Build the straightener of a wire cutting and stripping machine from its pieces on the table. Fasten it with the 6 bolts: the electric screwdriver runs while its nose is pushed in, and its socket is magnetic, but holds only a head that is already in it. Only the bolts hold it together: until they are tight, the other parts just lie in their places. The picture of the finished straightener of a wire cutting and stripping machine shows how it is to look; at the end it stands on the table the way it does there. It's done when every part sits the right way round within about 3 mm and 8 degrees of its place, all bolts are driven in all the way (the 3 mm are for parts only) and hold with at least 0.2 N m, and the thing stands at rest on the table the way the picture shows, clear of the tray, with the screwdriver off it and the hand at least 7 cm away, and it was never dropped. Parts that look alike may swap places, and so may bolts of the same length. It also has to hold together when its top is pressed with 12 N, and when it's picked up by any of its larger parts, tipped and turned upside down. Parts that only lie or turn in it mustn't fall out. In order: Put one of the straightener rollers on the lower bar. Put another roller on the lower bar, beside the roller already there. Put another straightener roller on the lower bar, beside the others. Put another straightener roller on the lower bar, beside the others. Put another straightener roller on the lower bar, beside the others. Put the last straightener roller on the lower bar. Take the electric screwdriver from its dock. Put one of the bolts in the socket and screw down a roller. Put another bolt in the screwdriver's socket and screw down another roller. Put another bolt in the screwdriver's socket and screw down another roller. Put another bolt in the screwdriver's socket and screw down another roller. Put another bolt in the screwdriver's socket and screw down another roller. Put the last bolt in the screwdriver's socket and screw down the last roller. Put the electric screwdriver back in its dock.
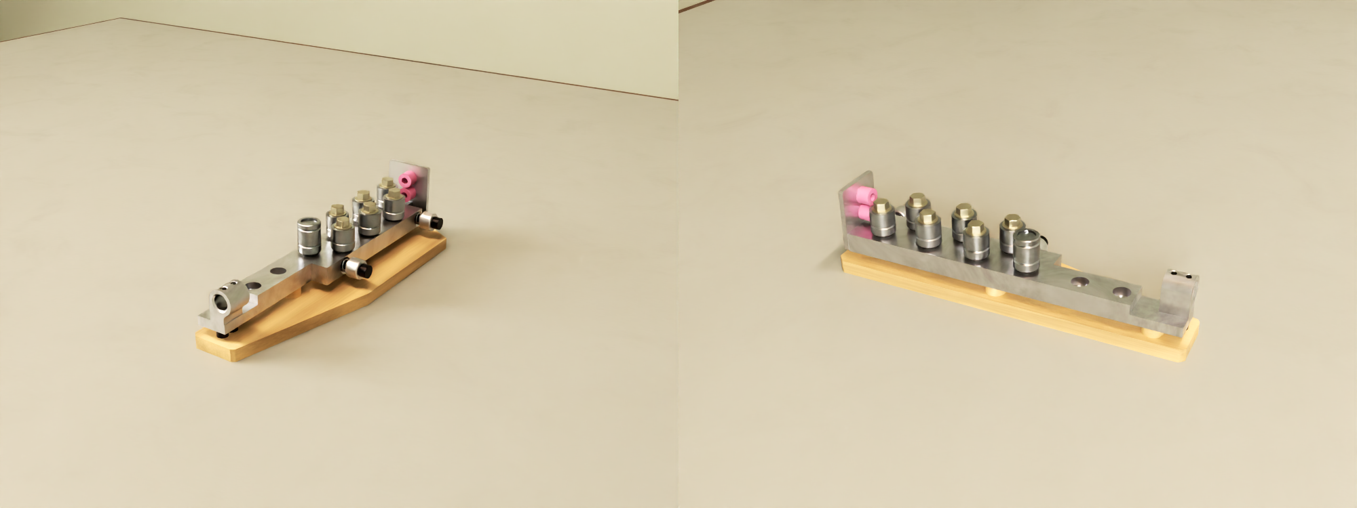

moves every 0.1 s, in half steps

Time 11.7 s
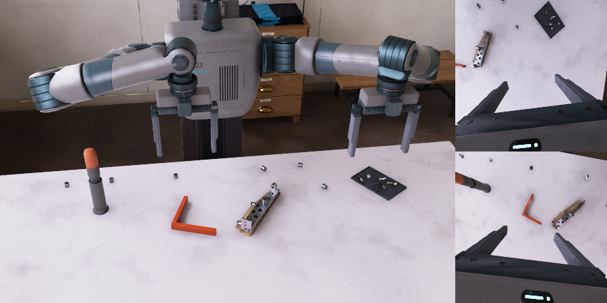C535 R472693523499600500599501513128e392650530 L594689516500600500599500512128e633659582

R498498502 L498498502
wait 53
L498496502
R498490502 L498488502
R498476502e500480498 L498474502e499478496
R498458502e500460498 L497456504e498460498
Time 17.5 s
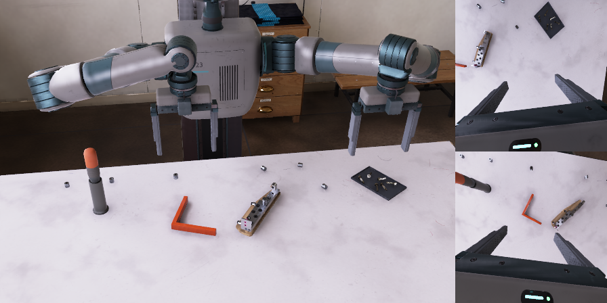C535 R472691523499600500599501513128e392649531 L594688516500600500599500512128e633658582

R497440504e500442498 L497438504e498440498
R497426504e500430498 L497424504e498426498
R499416504e500420498 L498416502e499418496
R500412502e501416496 L498412502e499414496
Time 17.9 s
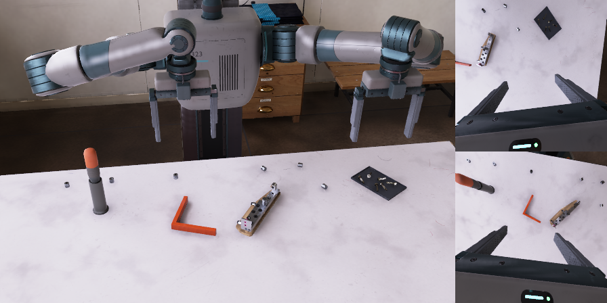C535 R472680523499600500599501513128e392639531 L594676516500600500599500512128e633648583

R500414502e501418494 L498414502e499416494
R498422502e501426494 L498422502e501424494
R498436502e499438492 L498434502e501436492
R498454502e499456492 L498454502
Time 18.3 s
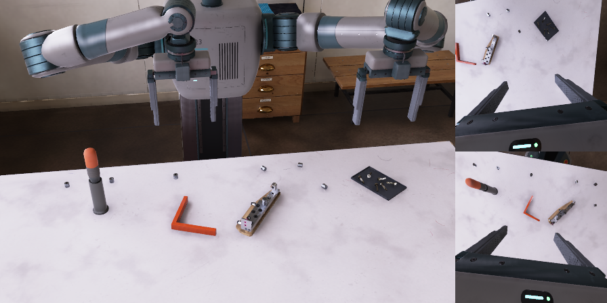C535 R472669523499600500599501513128e392627531 L594665516500600500599500512128e633635583

hold
hold
hold
hold
L497494504
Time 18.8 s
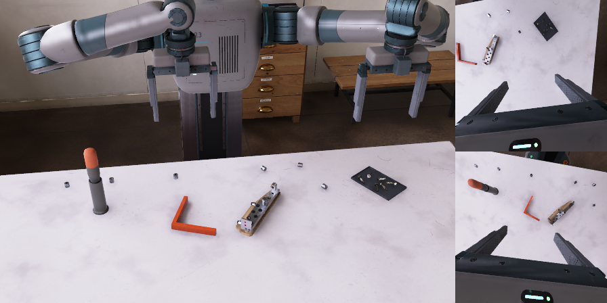C535 R472667523499600500599501513128e392624531 L594663516500600500599500512128e633632583

hold
hold
hold
B498501499
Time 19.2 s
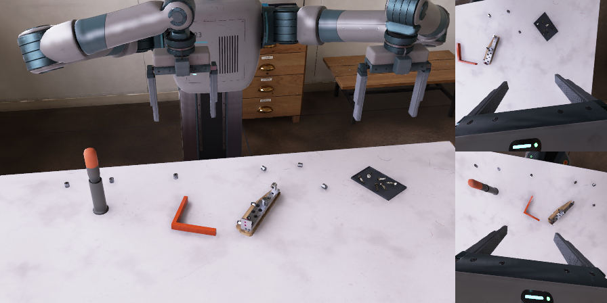C535 R472666523499600500599501513128e392624531 L594663517500600500599500512128e633631583

B491504497
B479509494
B465514490
B454518487
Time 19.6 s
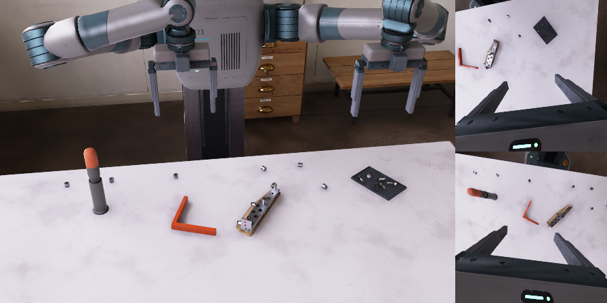C535 R472667533500600500599500510128e392623541 L593663524500600501600500510128e635631589

B447522485
B443524483
B442525482
B443524483
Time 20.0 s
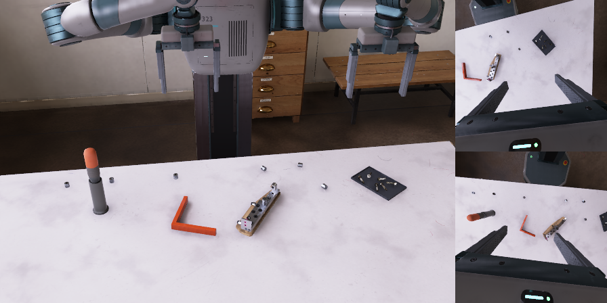C535 R474666560499600500600501505128e394623570 L595663545500600500600500505128e638631606

B448522484
B455518486
B466514490
B478509494
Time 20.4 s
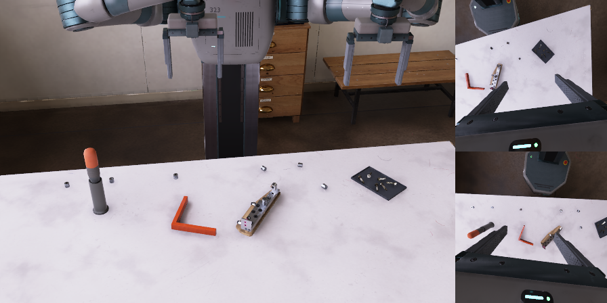C535 R476666579499600499600501502128e396624593 L596662560500600500600500501128e642631620

B490504497
R496502496
hold
hold
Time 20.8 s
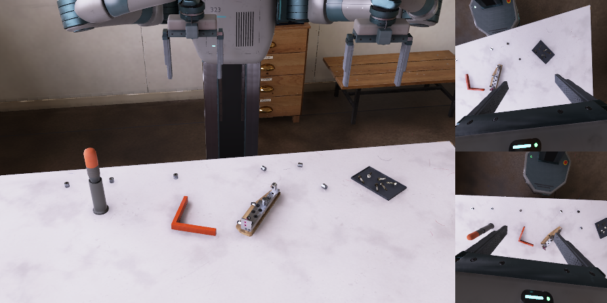C535 R475667579499600500600500501128e397624596 L595663559500600501600500501128e642631621

hold
hold
hold
hold
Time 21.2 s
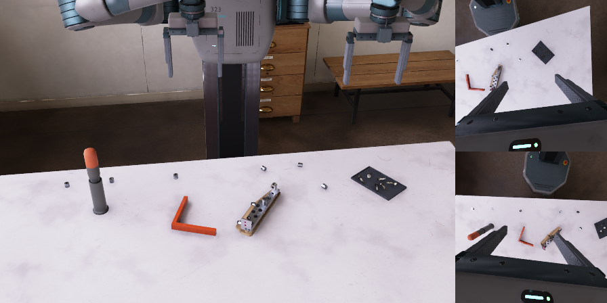C535 R476666580499600500600501502128e397623596 L596663560500600500600500501128e642631622

hold
hold
hold
hold
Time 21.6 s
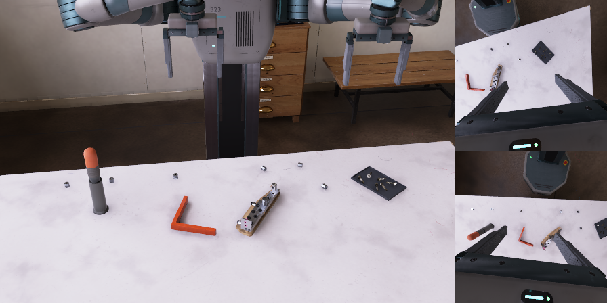C535 R476666580499600500600501502128e397624596 L596663560500600500600500501128e642631622

hold
hold
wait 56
L496506504500498500460
L492528506500494500460e504496506
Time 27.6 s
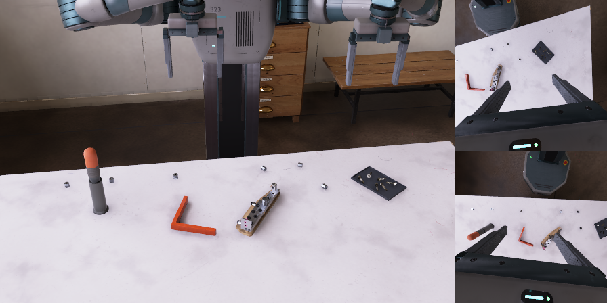C535 R476666580499600500600501502128e397624596 L596663560500600500600500501099e642631622

L486558508500488500460e512492516
L480592509498478500460
L474618511494468500466e520526517
L470636513490462498500
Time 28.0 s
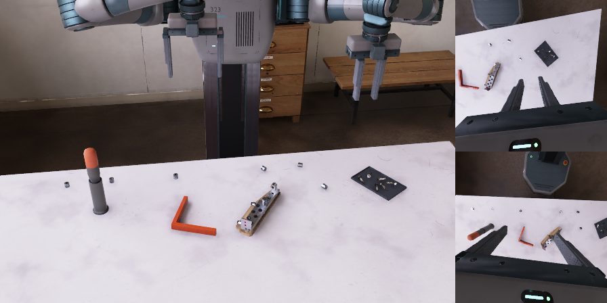C535 R476666580499600500600501502128e397624596 L593677561501600499599500513040e645632624

L468644513486456498500
L466644515482452495500
L468642517480450495500
L469642519476448491500e504552496
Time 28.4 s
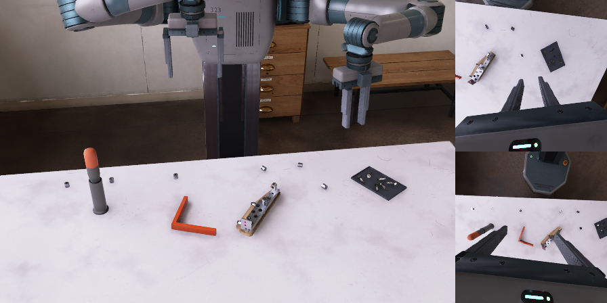C535 R476666580499600500600501502128e397624596 L588700563505599491592499538040e648641626

L470640517476446489500
L470640517474446487500
L468638515474446485500
L468638515476446483500
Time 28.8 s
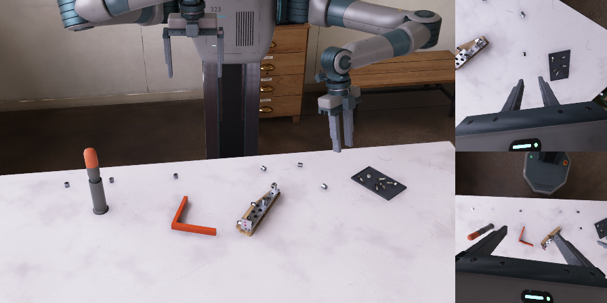C535 R476666580499600500600501502128e397624596 L584722565517597481578499563040e646649623

L468636513479446481500
L470634513483448481500
L472626513484452484500e430578438
L476608513488460488500
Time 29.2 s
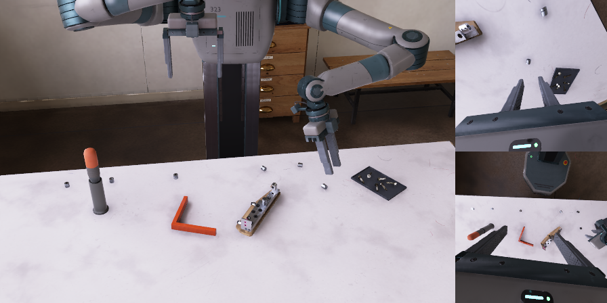C535 R476666580499600500600501502128e397623596 L579743566532593479557499582040e637661613

L480582511492472494500
L486550510496484496500
hold
L496508504
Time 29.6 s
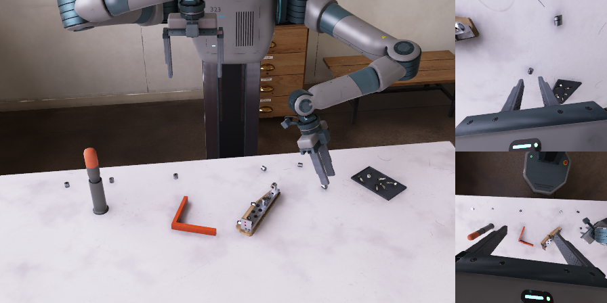C535 R476666580499600500600501502128e397623596 L577751567536591481549499587040e631668609

hold
hold
hold
hold
hold
L500498502
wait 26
L500498502500496502500
L500498504502484504500
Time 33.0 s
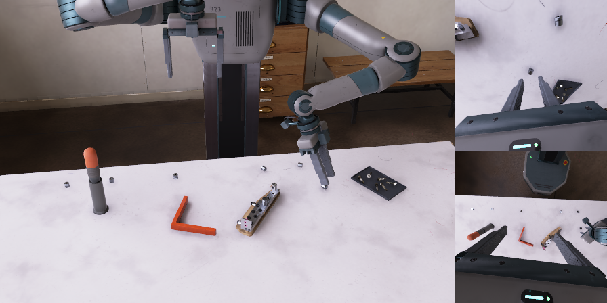C535 R476666580499600500600501502128e397624596 L577751567536591481549499587040e631668609

L500498506504468508500
L498498508504444512500
L498498510504424516500
L498498512504410516500
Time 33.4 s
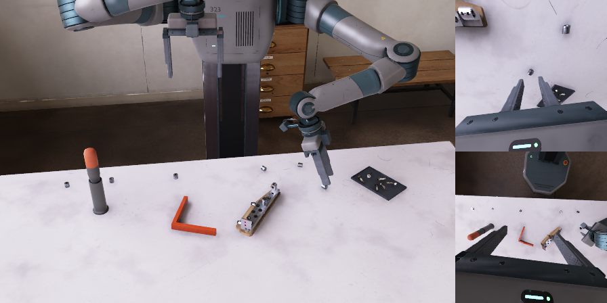C535 R476666580499600500600501502128e397624596 L577751568534594491527500596040e630669609

L498498512502402512500
L498498510500400504500
L498498510500398498500e476514483
L496498510504402490500
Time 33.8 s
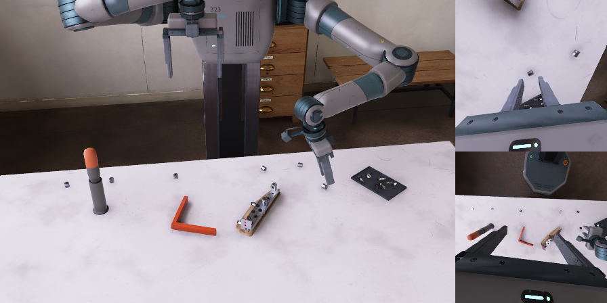C535 R476666580499600500600501502128e397624596 L577752569530595508475499597040e628672608

L496496510506408486500e461490469
L498496508508422486500
L498496508508438486500
L500498506506460492500
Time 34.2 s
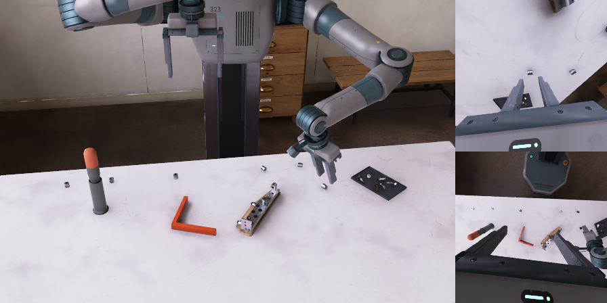C535 R475666580499600500600501502128e397623596 L577751570529592526435499576040e624671604

hold
L500498502500492498500
hold
hold
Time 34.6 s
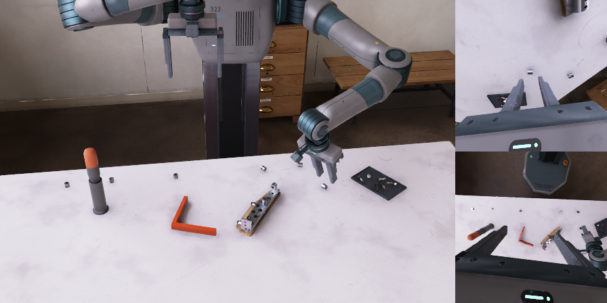C535 R476666580499600500600501502128e397623596 L577751571528591530428499570040e623672604

hold
hold
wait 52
L500498502500500500486
L498500502498510502500
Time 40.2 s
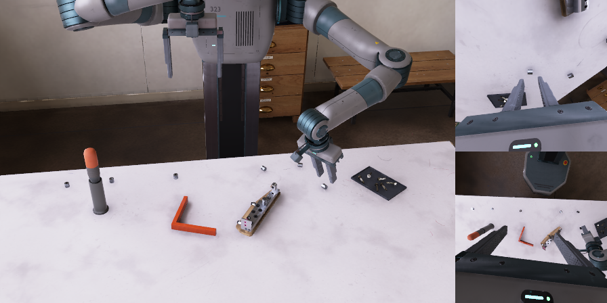C535 R476666580499600500600501502128e397623596 L577751571528591529429499570026e623672604

L496502502496526504500
L494506500492548510500
L494508498487566518500
L494508498487580524500e541488529
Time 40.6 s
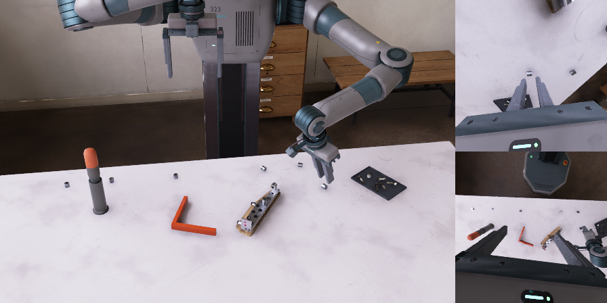C535 R475666580500600500600500502128e397623596 L576752570529593521444499583026e625671605

L494508500489590526500
L494508500491596524500
L494508502495598520500
L494508500498598514500
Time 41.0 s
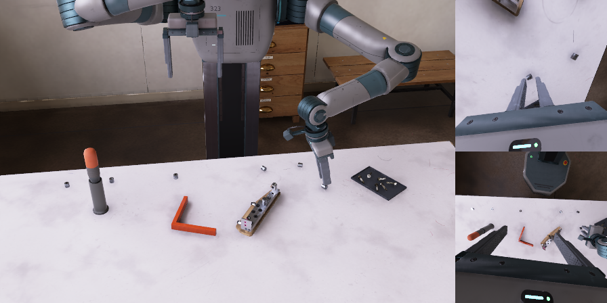C535 R476666580499600500600501502128e397623596 L576754570522597503489499599026e632669611

L494506502500600506500
L496508502498600496500
L496508500496600488500
L496508500490596484500e504488500
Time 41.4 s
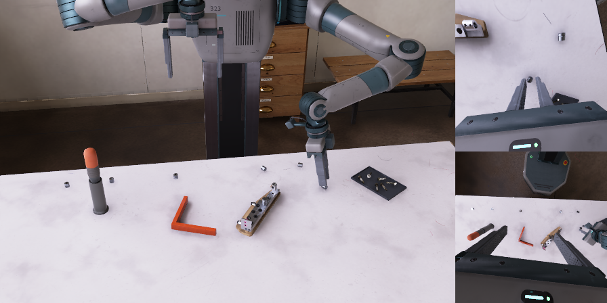C535 R476666580499600500600501502128e397623596 L575756570520598491541500591026e635669613

L498508500487594482500
L498510500486580484500
L498512502490560488500
L496514502494538494500
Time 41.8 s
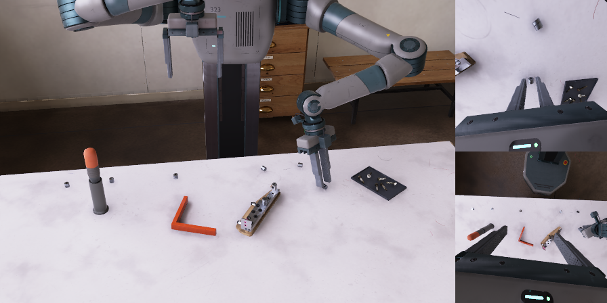C535 R476666580500600500600500502128e397624596 L575757570521595475577500564026e637667614

L498516502
L498514500
L500512500
L500508502
